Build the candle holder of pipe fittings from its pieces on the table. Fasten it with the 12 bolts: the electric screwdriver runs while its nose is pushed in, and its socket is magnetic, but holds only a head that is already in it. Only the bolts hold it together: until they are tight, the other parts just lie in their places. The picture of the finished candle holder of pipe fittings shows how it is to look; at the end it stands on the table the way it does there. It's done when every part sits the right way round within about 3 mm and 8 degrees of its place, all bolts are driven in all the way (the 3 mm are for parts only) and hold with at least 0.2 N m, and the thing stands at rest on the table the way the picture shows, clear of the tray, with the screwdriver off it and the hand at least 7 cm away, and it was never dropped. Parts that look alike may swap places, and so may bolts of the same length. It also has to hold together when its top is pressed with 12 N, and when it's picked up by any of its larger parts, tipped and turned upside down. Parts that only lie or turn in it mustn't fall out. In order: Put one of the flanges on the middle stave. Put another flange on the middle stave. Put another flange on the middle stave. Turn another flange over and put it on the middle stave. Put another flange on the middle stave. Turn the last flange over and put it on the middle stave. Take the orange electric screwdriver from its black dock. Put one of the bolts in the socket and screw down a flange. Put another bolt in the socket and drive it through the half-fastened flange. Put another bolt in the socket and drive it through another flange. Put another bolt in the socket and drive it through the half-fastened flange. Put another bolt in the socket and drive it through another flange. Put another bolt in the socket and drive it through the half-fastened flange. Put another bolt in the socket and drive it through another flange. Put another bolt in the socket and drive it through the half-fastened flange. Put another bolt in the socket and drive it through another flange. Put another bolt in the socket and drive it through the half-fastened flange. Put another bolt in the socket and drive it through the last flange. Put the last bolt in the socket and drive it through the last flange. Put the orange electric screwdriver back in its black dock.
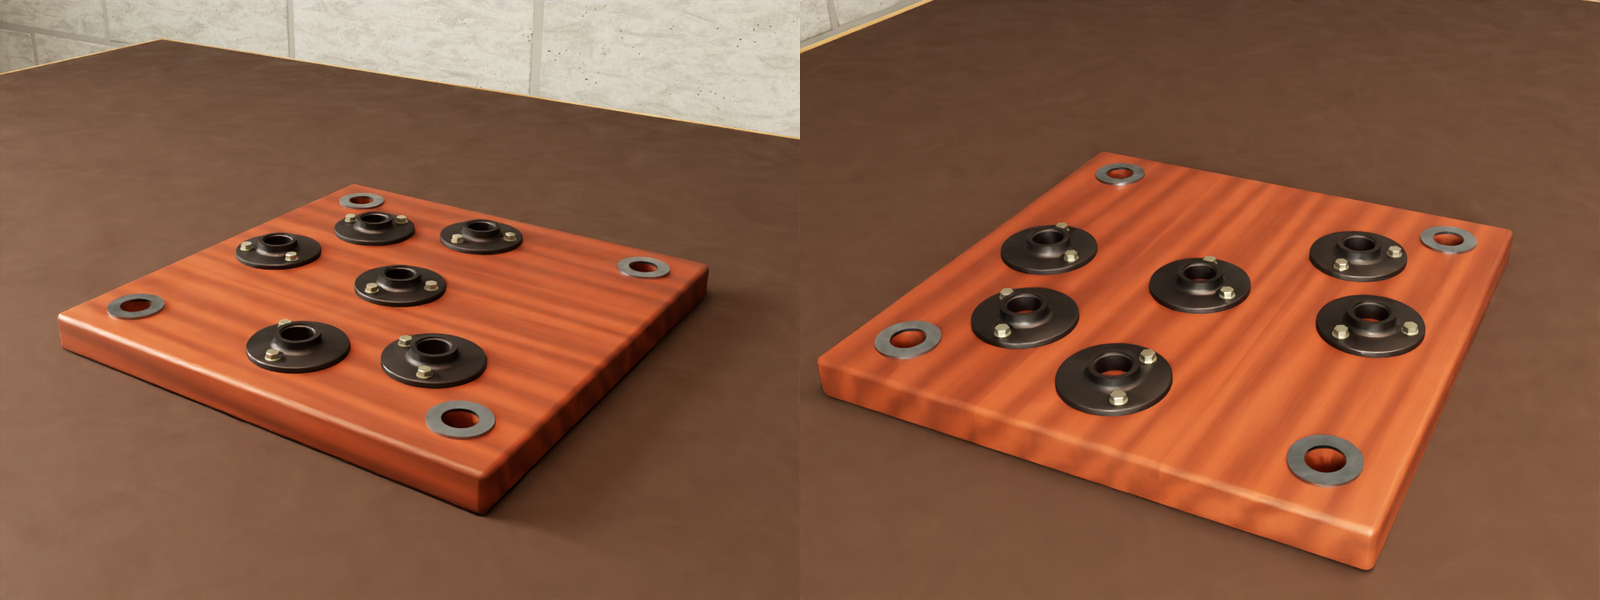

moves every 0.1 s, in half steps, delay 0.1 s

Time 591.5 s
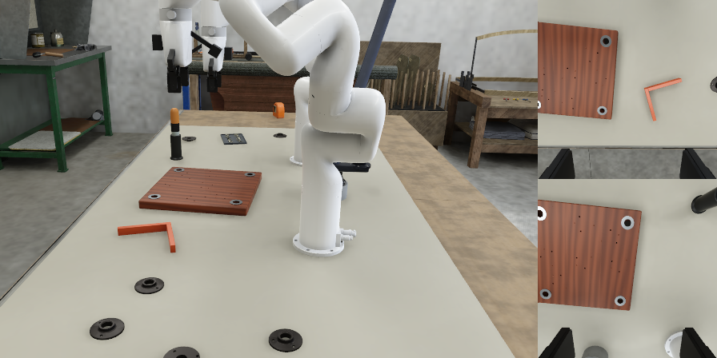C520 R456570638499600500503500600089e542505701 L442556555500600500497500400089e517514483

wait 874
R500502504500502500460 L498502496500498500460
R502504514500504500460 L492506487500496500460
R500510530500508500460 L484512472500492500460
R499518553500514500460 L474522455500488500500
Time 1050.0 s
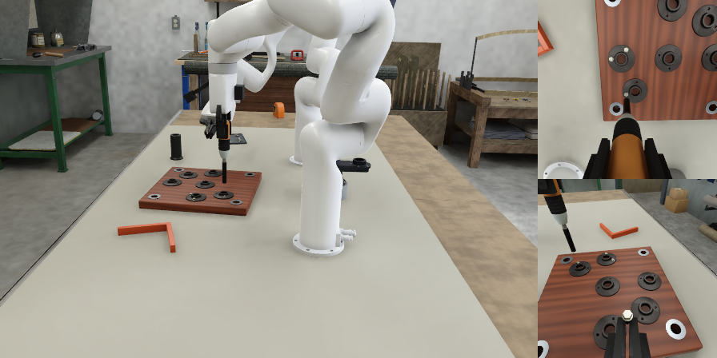C520 R450607645476548416404500528003e540503696 L468587579500600501514499599031e538506501

L481444571500520500500
L476454586498524500500
L473460588500526500500
L471460590500528500500
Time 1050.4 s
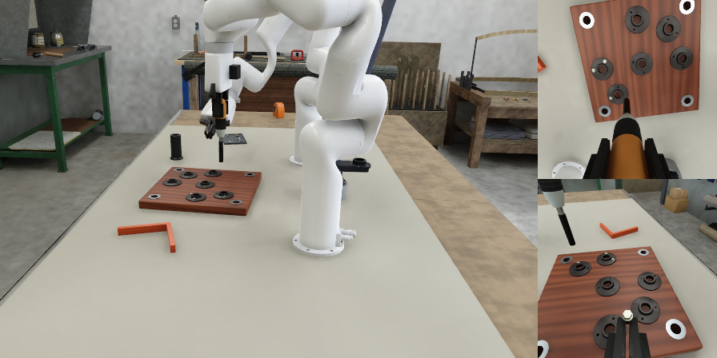C520 R450607645476548416404500528003e540503696 L464576593501600500528499596031e531503511

L471458592500526500500
L471460594500526500500
L471460590502526502500
L473462588502526502500
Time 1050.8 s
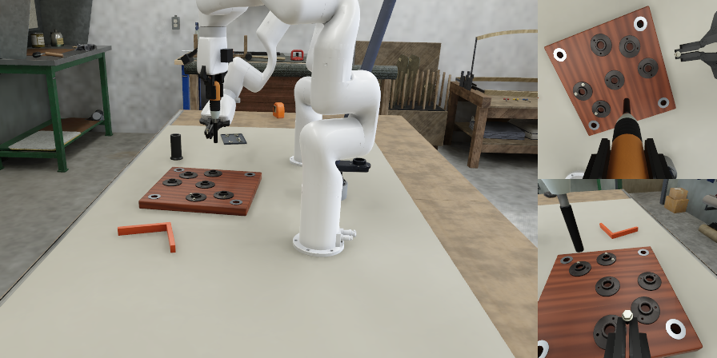C520 R450607645475548416404500528003e540503696 L458567614501600500548500588031e523504530

L475460590500526502500
L476472582500522500500
L478488567502516500500
L482504549502510500500
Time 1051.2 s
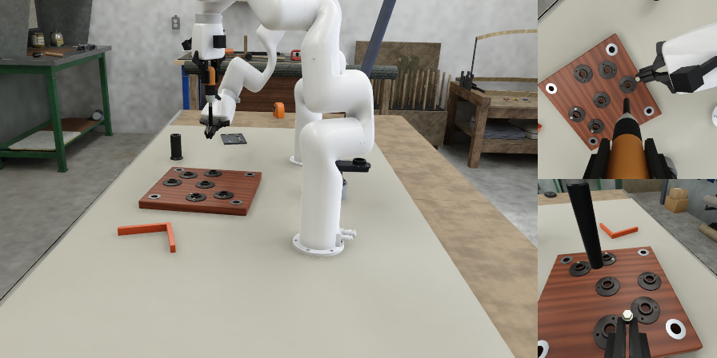C520 R450607645475548416404500528003e540503696 L453560633501600500564500577031e514510548

L490514533
L494512515500502502500
L497504504
hold
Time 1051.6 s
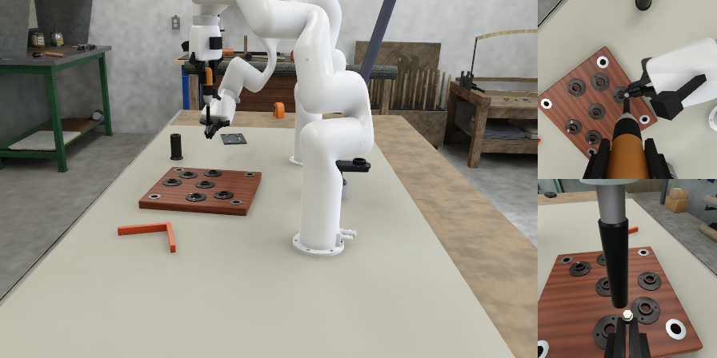C520 R450607645476548416404500528003e540503696 L450562640501600500567500574031e510514555

hold
hold
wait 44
R502496498498498500500
R503492496
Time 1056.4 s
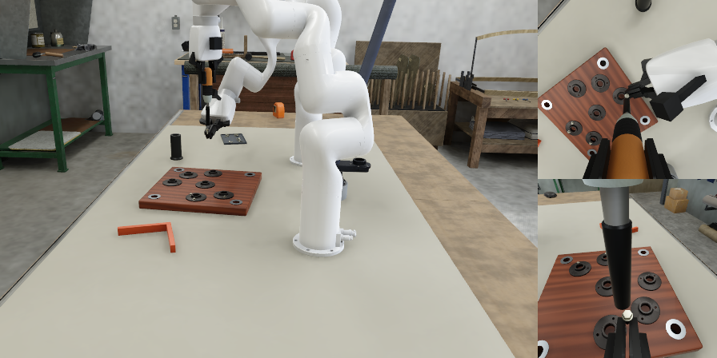C520 R450607645476548416404500528003e540503696 L450562641500600500568500574031e511514555

R501490496498498500500
R503490496498498500500
R502490498
R500492500
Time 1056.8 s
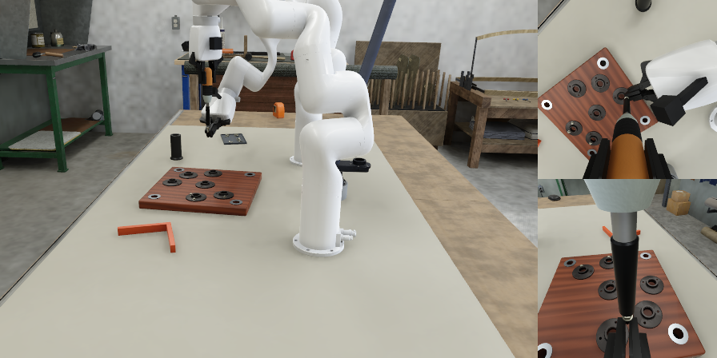C520 R451605644477547415404501527003e541504696 L450562641500600500568500574031e511514555

R500494500
R500494500
R500494500
R500494500
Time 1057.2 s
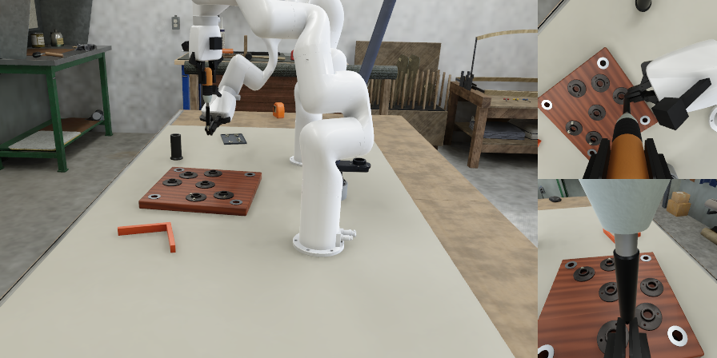C520 R451604644477547415404501527003e543504697 L450562641500600500568500574031e511514555

Re499502508
hold
L500500500
hold
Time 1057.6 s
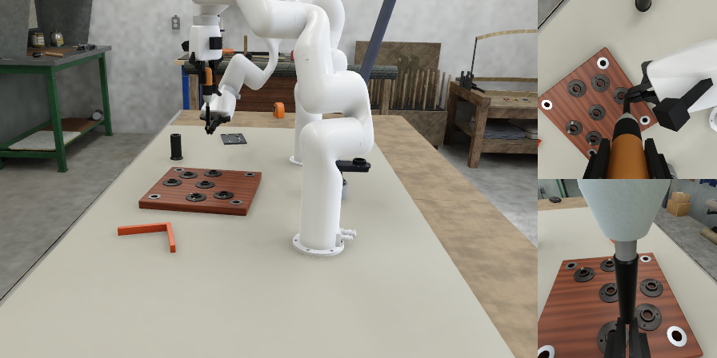C520 R451603644477547415404501527003e543504698 L450562641500600500568500574031e511514555

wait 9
R500498500498500500500
hold
hold
hold
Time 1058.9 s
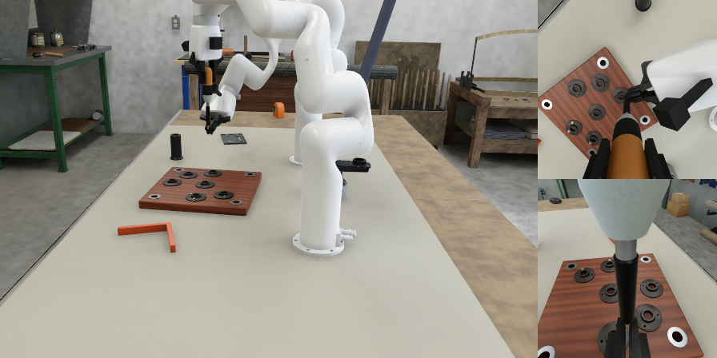C520 R451603644477546415404501527003e543504698 L450562641500600500568500574031e511514555

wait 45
R500500500500500500514
R500500500500500500505
hold
hold
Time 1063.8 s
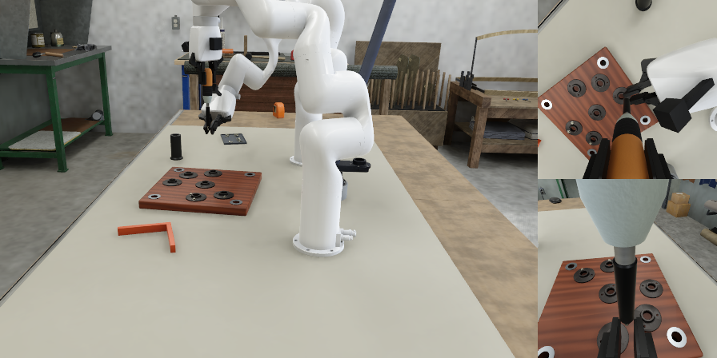C520 R451603644477546415404500527011e543504698 L450563641501600500568500574031e511514555

R500502502
R503502512
R507502525 L500496498
R512504547504502498500 L501490494
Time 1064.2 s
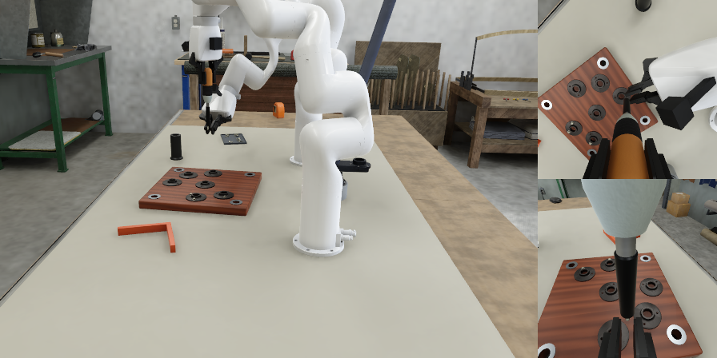C520 R451603646477546415404500527011e543504698 L450562641500600500568500574031e511514555

R514508563507506493500 L504486483
R511510575512512486500 L507498461
R511514575518514480500 L512518436
R507516576521518477500 L514534422
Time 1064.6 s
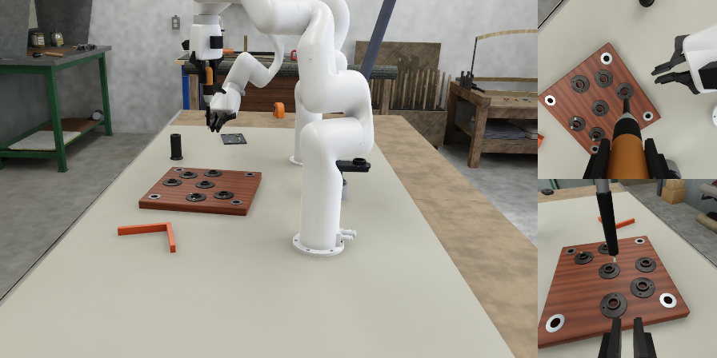C520 R454605660475554420406505533011e550505699 L451562634500600500568500574031e513511551

R507518572523518477500 L518538415
R506518568523518477500 L519540409
R504518566523518477500 L519538409
R504520568523518477500 L523538406
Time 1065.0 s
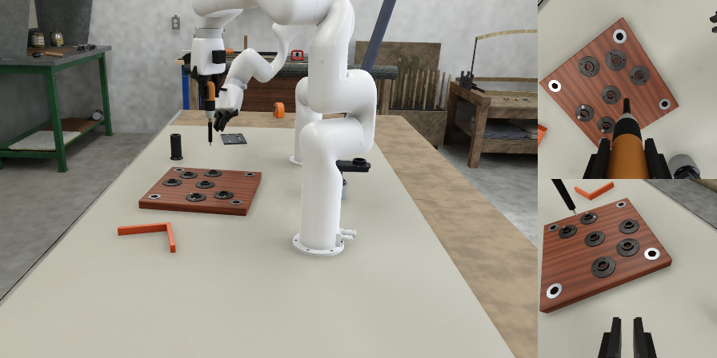C520 R456609676475570433413515547011e555506696 L455571616500600500568500574031e520505535

R507520570523518477500 L523538410500500498500
R506518568523520477500 L521538413e527498426
R506518568523520477500 L520540415
R506518568523518477500 L516540434
